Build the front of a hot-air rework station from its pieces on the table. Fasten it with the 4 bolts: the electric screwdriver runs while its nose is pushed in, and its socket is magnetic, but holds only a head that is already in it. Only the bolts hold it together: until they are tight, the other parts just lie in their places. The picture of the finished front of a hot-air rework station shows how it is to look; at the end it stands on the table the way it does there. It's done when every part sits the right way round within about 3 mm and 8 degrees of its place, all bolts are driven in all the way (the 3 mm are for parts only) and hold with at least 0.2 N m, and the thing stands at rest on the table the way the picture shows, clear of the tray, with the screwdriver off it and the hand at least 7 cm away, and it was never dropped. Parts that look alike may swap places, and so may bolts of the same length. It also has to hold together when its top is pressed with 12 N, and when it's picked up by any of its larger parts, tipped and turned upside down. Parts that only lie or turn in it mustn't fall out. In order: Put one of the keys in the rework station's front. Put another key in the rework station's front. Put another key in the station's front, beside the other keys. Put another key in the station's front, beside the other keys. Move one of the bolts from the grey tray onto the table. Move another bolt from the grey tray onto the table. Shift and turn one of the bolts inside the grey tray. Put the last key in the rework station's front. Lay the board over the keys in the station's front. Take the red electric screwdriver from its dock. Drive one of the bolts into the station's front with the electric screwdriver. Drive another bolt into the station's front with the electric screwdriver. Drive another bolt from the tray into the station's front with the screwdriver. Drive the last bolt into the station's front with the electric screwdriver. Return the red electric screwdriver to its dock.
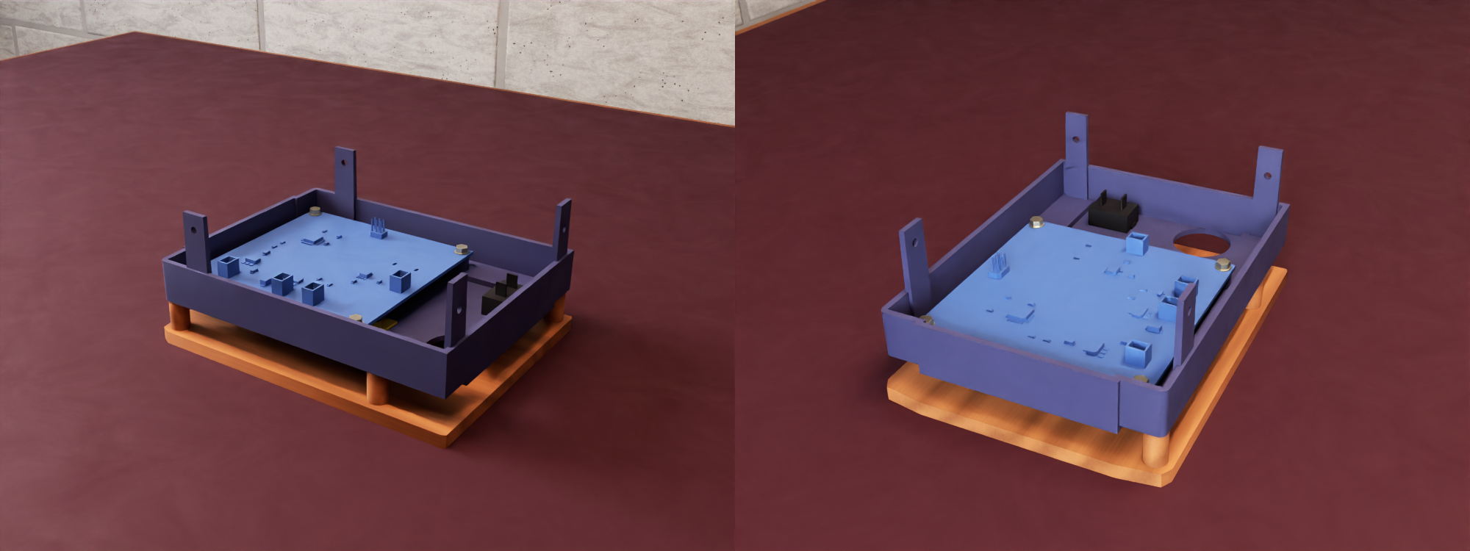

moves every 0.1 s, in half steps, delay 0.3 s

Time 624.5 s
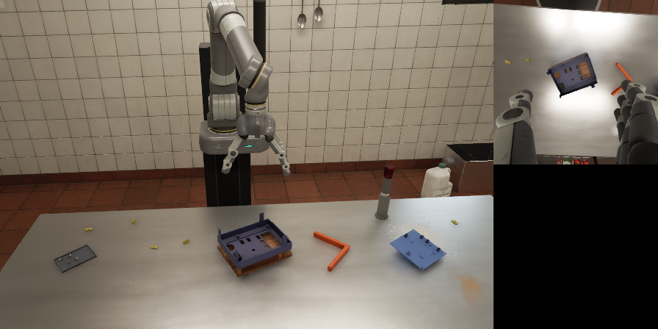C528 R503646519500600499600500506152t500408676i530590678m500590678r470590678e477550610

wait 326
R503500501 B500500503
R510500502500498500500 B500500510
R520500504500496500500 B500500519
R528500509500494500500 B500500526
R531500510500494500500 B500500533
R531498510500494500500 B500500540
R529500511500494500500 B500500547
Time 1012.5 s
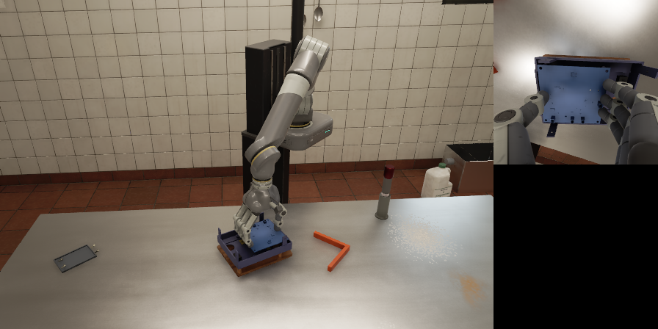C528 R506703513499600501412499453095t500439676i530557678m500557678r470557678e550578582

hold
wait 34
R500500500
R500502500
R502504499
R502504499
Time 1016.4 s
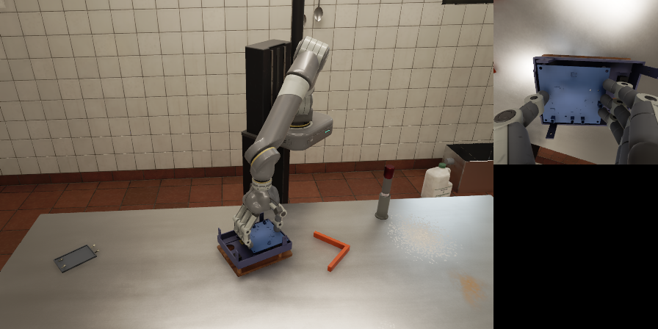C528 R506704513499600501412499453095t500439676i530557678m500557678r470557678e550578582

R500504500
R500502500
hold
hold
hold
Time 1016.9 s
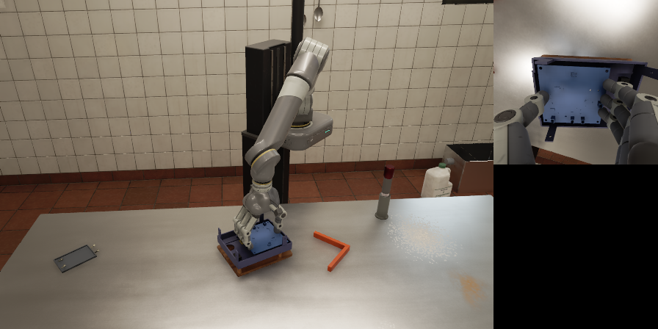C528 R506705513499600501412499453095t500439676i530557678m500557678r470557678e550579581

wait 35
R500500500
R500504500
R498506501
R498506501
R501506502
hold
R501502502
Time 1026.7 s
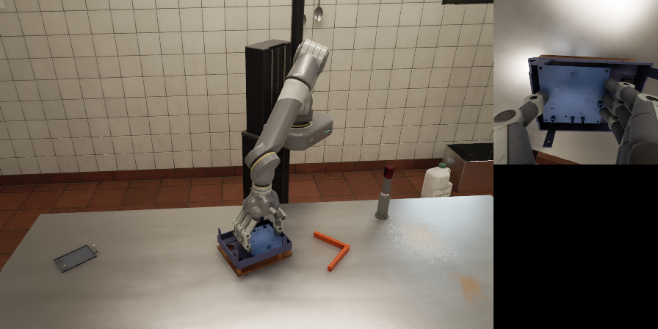C528 R506707513499600501412499453099t500438676i530560678m500560678r470560678e549580580

R500498500
hold
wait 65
R500492500
R500482500
R501466502
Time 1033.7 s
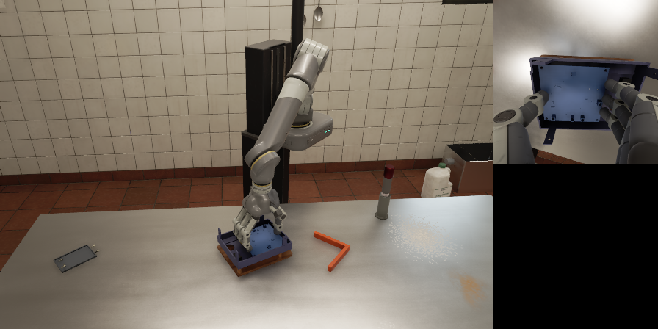C528 R506706513499600501412499453099t500438676i530560678m500560678r470560678e549579581

R501454502
R504442505500498500500
R513436509500496500500
R538446525502490499500
R564460539502484499500
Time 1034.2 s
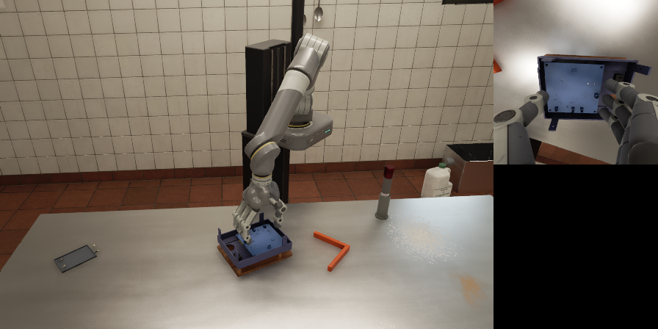C528 R507696513499600500412499453099t500438676i530560678m500560678r470560678e550574585

R581470546500482500500
R586472548500480500500
R585474547502480499500
R584474545503480501500
R583472547503480501500
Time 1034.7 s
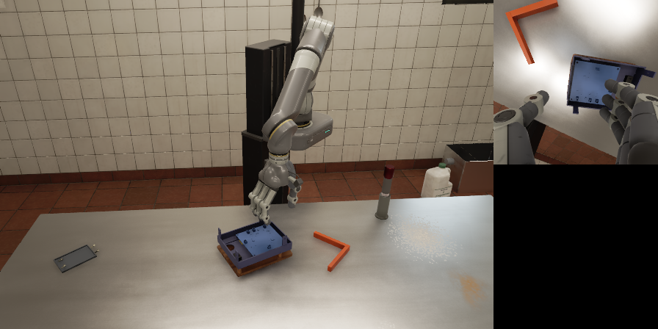C528 R524685523499600499420499440099t500438676i530560678m500560678r470560678e557562600

R582472550502480499500
R582474548502480499500
R582476548502482499500
R582476548502482499500
R581474546502480499500
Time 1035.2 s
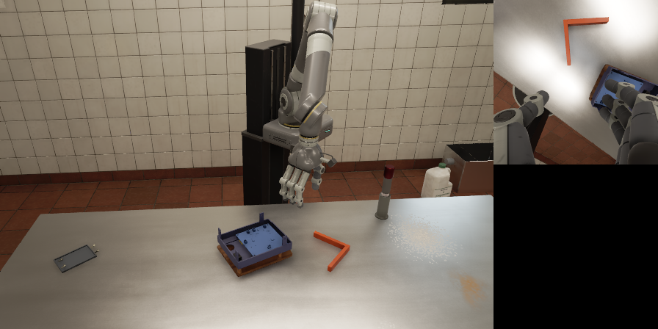C528 R547677536498600499433498426099t500438676i530560678m500560678r470560678e561552618

R583474546502480499500
R587476546502480499500
R588476548502480499500
R583476547502480499500
R583476546502480499500
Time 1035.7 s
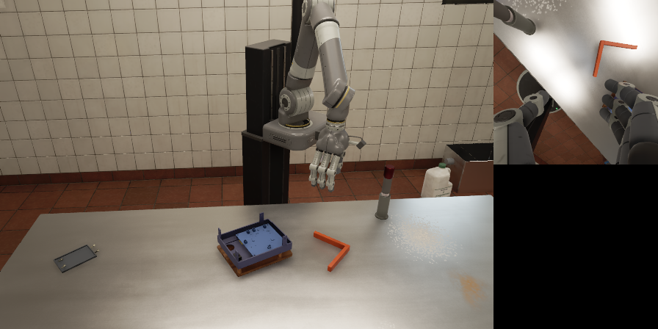C528 R571670550499600499448499415099t500438676i530560678m500560678r470560678e560547633

R583474547502480499500
R583472547502480499500
R584472549502480499500
R586472548500480500500
R585474547500480500500
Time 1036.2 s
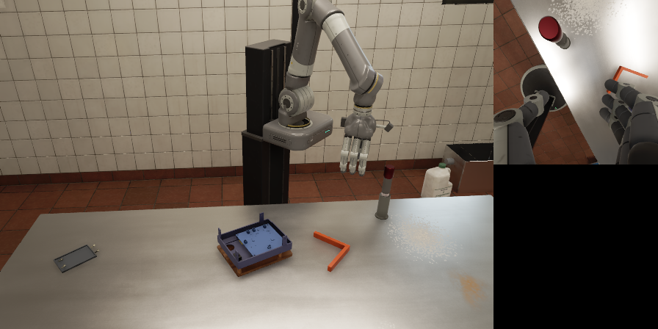C528 R595663563499600499466499406099t500438676i530560678m500560678r470560678e559545641

R585478547502480499500
R587484546502480499500
R588488548502480499500
R587490550502480499500
R585488551500480500500
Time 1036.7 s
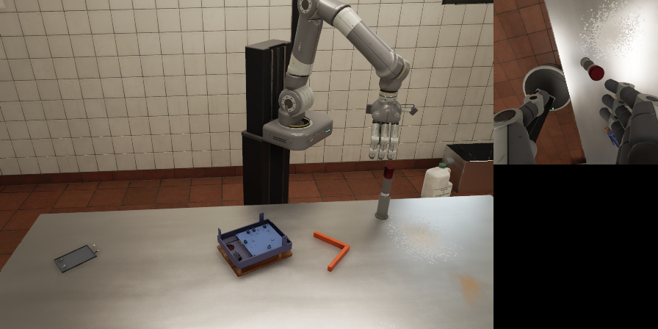C528 R619656576499600499484499401099t500438676i530560678m500560678r470560678e561545644

R585486551500480500500
R584486549501480497500
R583488547501480497500
R583490547502480499500
R583492546500480500500
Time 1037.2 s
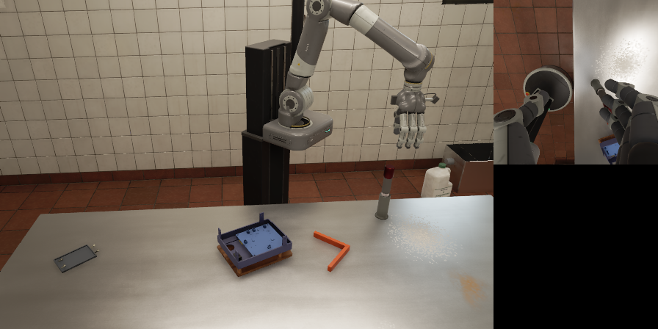C528 R643653590499600499504499400099t500438676i530560678m500560678r470560678e569547643

R572492542499482498500
R559492537501486497500
R543494526502490499500
R530496517500492500500
R513498509
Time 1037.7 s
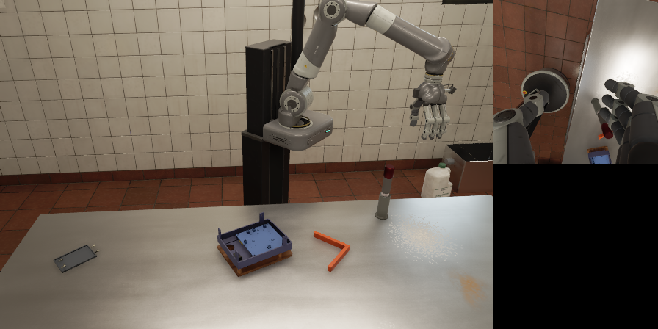C528 R664650602499600499521499402099t500438676i530560678m500560678r470560678e580550642

R503498503
hold
hold
hold
R499500503 B500500503
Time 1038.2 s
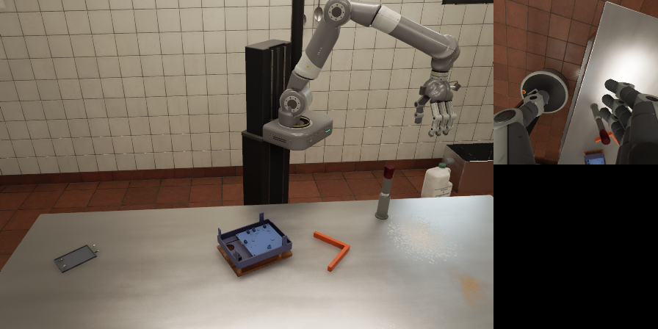C528 R668650605499600499525499403099t500438676i530560678m500560678r470560678e582551642

R502500510500498500500 B500500511
R510500522500494500500 B500500523
R515500537500492500500 B500500534
R516500543500492500500 B500500544
R513500542500492500500 B500500553
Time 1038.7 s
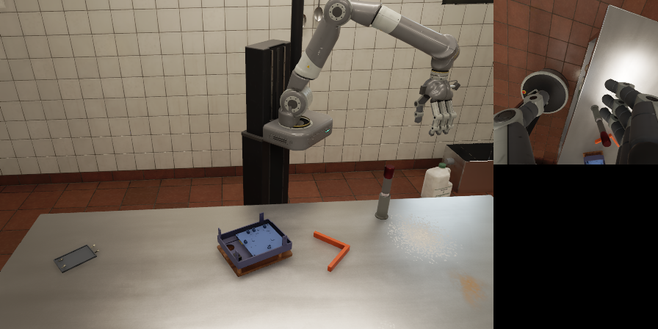C528 R671650611499600499530499405099t500438676i530560678m500560678r470560678e583551644

R510500542500492500500 B500500561
R507500539500492500500 B500500567
R503498531499492498500 B500500571
R502498523 B500500574
R500500520500496500500 B500500577
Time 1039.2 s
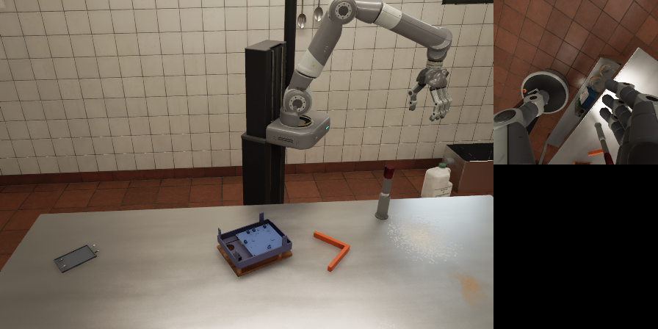C528 R681650653499600499556500417099t500438676i530560678m500560678r470560678e588551657

R500500513 B500500576
B500500574
R499500494 B500500570
R501500488502502499500 B500500566
R505500482500504500500 B500500558
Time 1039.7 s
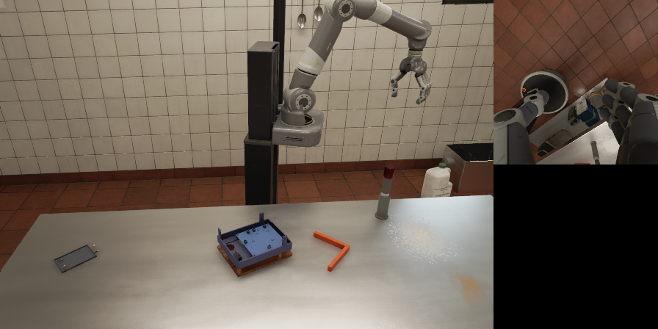C528 R678650700500600499580499440099t500438676i530560678m500560678r470560678e588551673

R508500474500506500500 B500500550
R512500468500506500500 B500500541
R515498465500506500500 B500500531
R517498461500508500500 B500500520
R518500457500510500500 B500500509
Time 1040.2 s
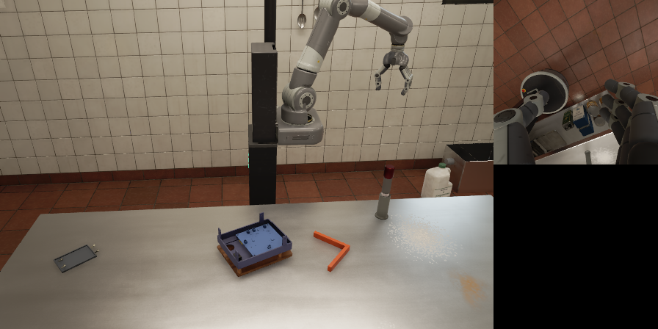C528 R670650724500600499589499454099t500438676i530560678m500560678r470560678e586551682

R518500457502510499500 B497500502
R515500465502508499500 B490500500
R507498477 B481500499
R501498488500502500500 B472500499
B464500500
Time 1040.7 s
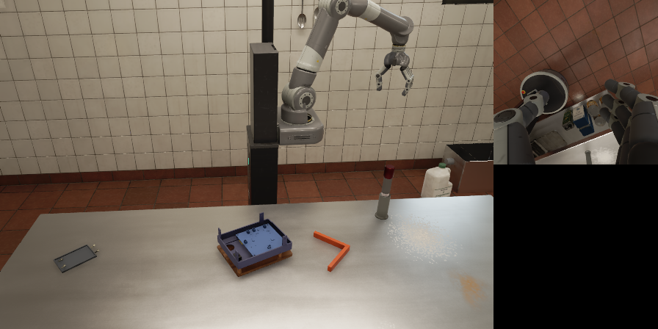C528 R671650718500600499587499451099t500438676i530560678m500560678r470560678e584551681

B457500500
B451500500
B446500500
B441500500
B436500500
